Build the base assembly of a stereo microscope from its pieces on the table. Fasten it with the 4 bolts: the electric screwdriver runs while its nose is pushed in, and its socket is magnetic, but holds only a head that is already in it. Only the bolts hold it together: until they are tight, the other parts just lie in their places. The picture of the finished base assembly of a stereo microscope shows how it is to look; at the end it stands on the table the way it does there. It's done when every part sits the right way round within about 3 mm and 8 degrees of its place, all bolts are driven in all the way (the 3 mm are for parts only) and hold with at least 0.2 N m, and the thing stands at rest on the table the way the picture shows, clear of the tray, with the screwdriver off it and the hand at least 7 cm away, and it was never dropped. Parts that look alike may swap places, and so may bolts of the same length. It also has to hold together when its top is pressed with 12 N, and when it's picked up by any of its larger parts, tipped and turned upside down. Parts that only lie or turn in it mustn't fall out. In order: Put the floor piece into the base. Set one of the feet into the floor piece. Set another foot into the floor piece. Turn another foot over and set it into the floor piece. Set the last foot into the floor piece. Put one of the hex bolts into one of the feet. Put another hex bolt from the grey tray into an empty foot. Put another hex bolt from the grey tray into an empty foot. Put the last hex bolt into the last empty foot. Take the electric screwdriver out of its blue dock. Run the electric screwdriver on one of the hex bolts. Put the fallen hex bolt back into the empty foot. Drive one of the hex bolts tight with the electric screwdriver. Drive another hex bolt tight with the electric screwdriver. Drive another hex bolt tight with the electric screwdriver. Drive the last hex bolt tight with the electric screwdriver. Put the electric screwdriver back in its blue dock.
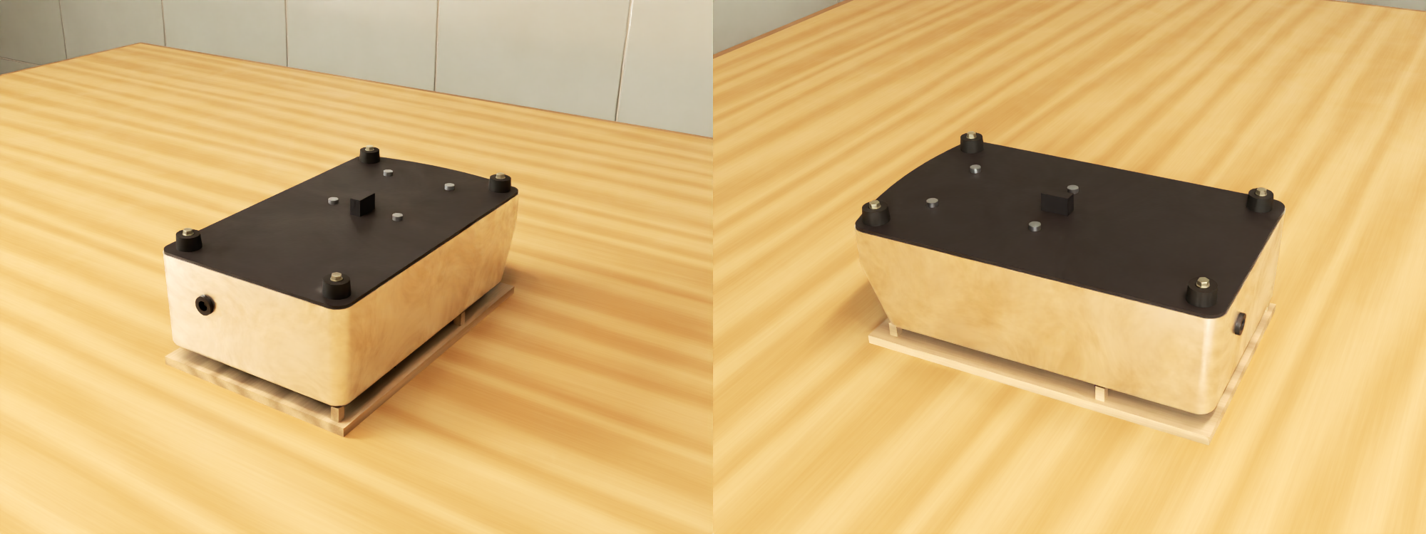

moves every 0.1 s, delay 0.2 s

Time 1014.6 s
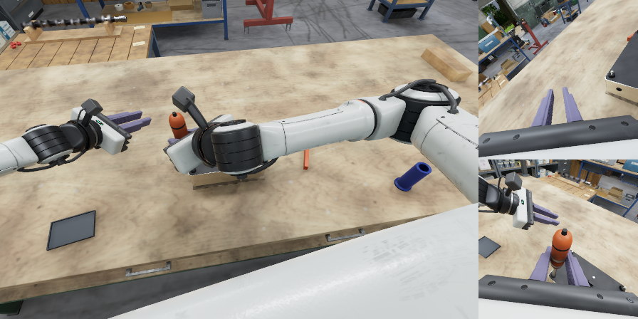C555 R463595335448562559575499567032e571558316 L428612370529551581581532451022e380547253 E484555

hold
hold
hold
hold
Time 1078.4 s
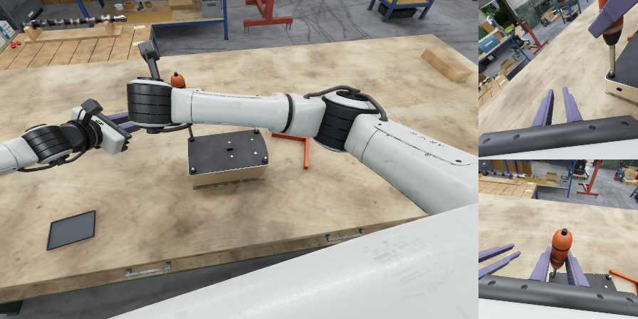C555 R466597361493563578600501508032e545566310 L431617366529551581581532450022e383552249 E484555

Re501495502
hold
hold
hold
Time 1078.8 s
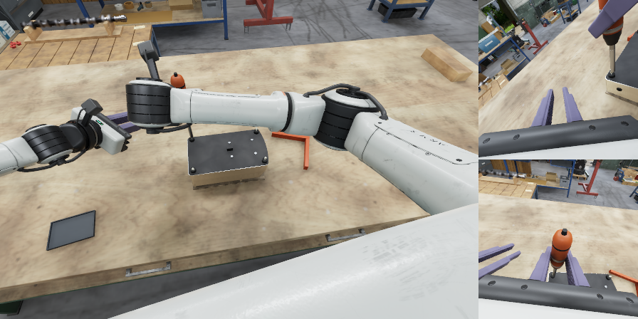C555 R463592364494563578600500508032e542560314 L428612370529551581581532451022e380547253 E484555

hold
hold
hold
hold
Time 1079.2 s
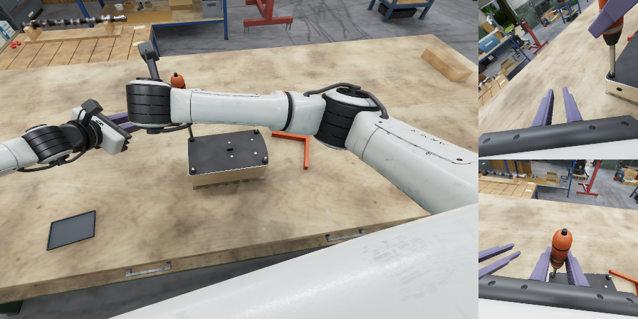C555 R463592364494563578600500508032e542560315 L428612370529551581581532451022e380547253 E484555

hold
hold
hold
hold
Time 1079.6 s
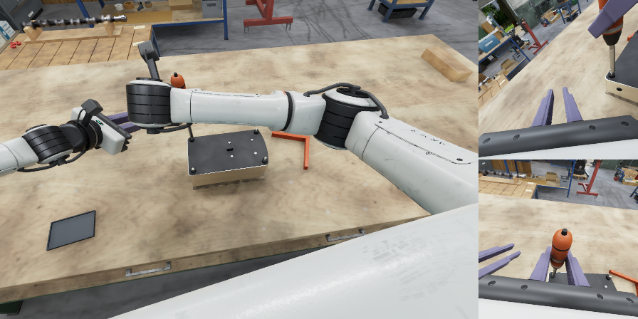C555 R463592364494563578600500508032e542560315 L428612370529551581581532450022e380547253 E484555

hold
hold
hold
hold
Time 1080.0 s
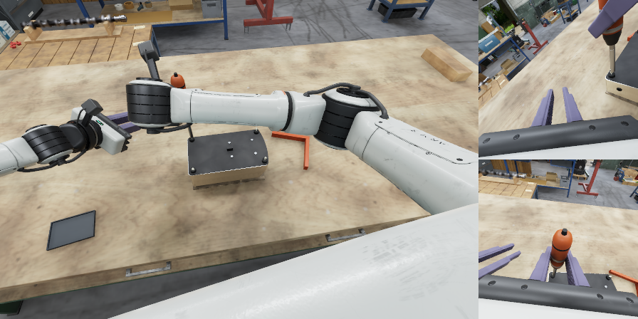C555 R463592364494563578600500508032e542560315 L428612370529551581581532450022e380547253 E484555

hold
hold
hold
hold
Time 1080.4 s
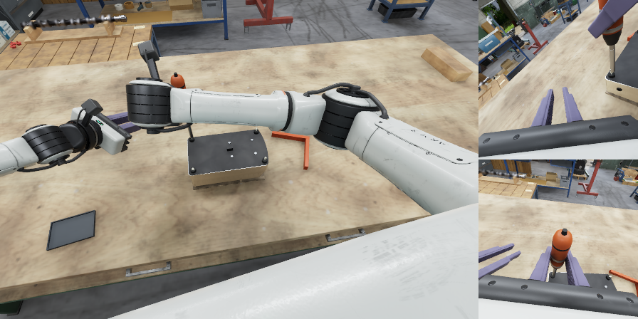C555 R463592364494563578600500508032e542560315 L428612370529551581581532450022e380547253 E484555

hold
hold
hold
hold
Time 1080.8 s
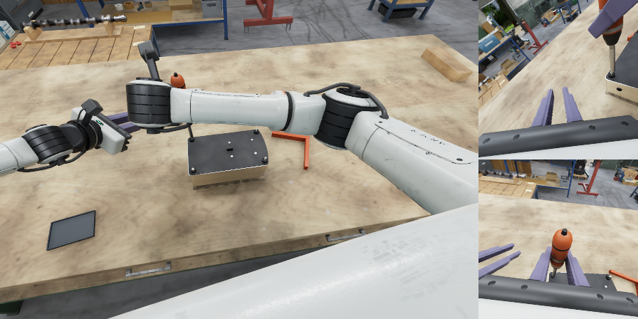C555 R463592364494563578600500508032e542560315 L428612370529551581581532450022e380547253 E484555

hold
hold
hold
hold
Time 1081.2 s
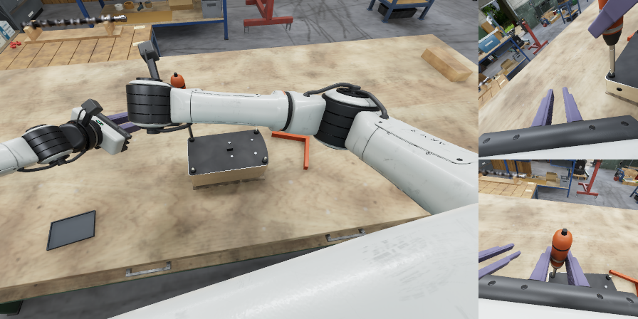C555 R463592364494563578600500508032e542560315 L428612370529551581581532450022e380547253 E484555

hold
hold
hold
hold
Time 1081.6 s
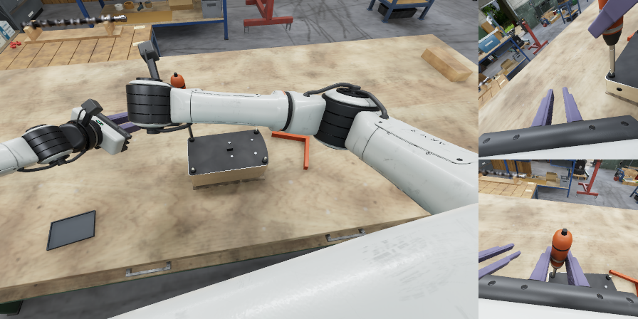C555 R463592364494563578600500508032e542560315 L428612370529551581581532450022e380547253 E484555

hold
hold
hold
hold
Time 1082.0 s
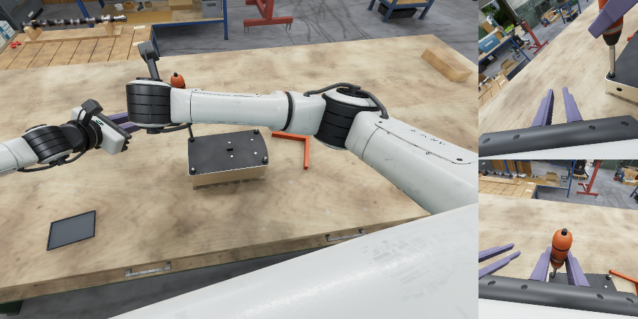C555 R463592364494563578600500508032e542560315 L428612370529551581581532450022e380547253 E484555

hold
hold
hold
hold
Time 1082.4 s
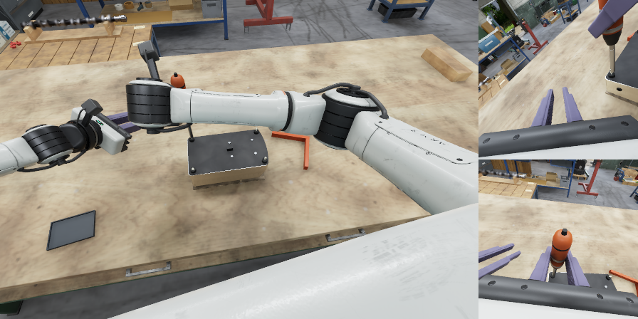C555 R463592364494563578600500508032e542560315 L428612370529551581581532450022e380547253 E484555

hold
hold
hold
hold
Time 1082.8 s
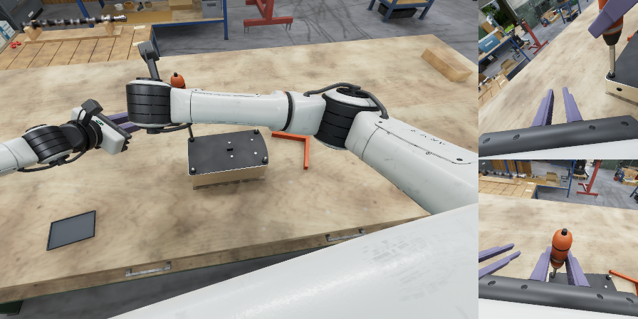C555 R463592364494563578600500508032e542560315 L428612370529551581581532450022e380547253 E484555

hold
hold
hold
hold
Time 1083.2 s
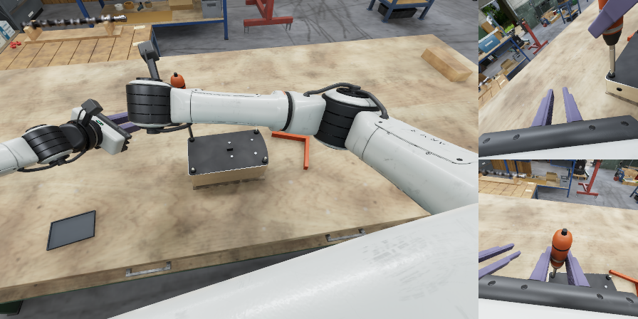C555 R463592364494563578600500508032e542560315 L428612370529551581581532450022e380547253 E484555

hold
hold
hold
hold
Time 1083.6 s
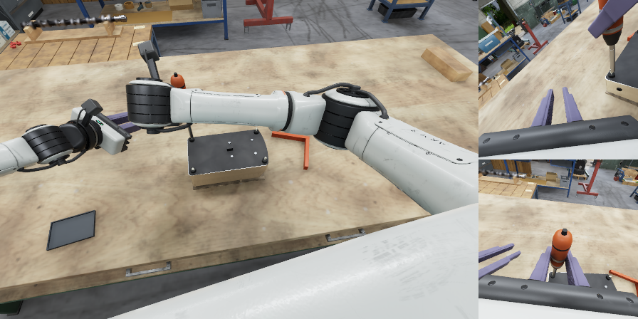C555 R463592364494563578600500508032e542560315 L428612370529551581581532450022e380547253 E484555

hold
hold
hold
hold
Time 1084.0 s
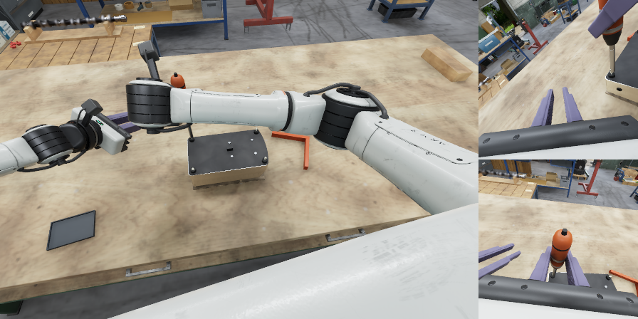C555 R463592364494563578600500508032e542560315 L428612370529551581581532450022e380547253 E484555

hold
hold
hold
hold
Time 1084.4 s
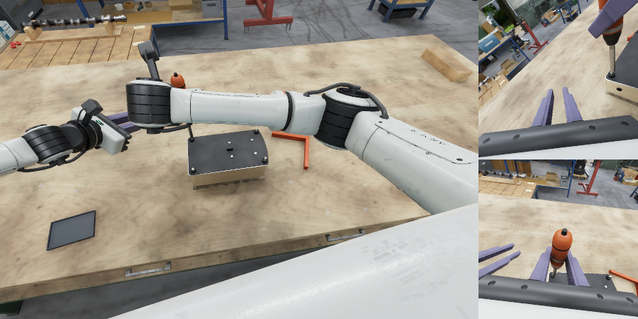C555 R463592364494563578600500508032e542560315 L428612370529551581581532450022e380547253 E484555

hold
hold
hold
hold
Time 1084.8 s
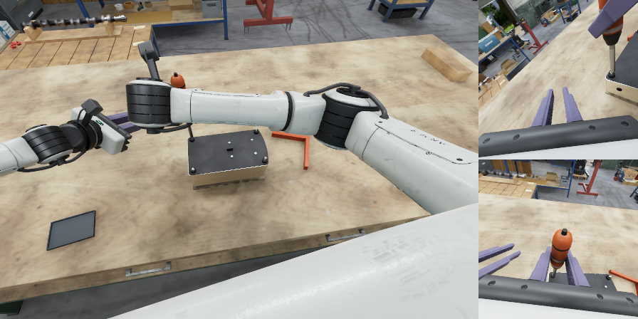C555 R463592364494563578600500508032e542560315 L428612370529551581581532450022e380547253 E484555

hold
hold
hold
hold
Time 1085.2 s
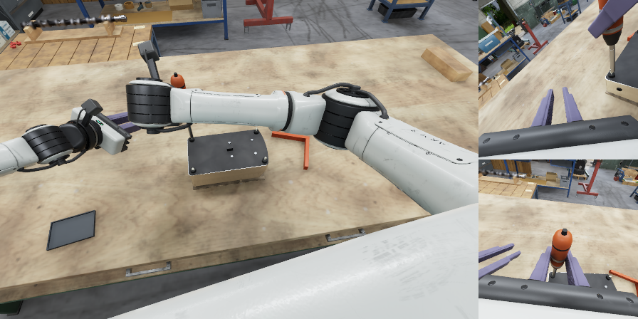C555 R463592364494563578600500508032e542560315 L428612370529551581581532450022e380547253 E484555

hold
hold
hold
hold
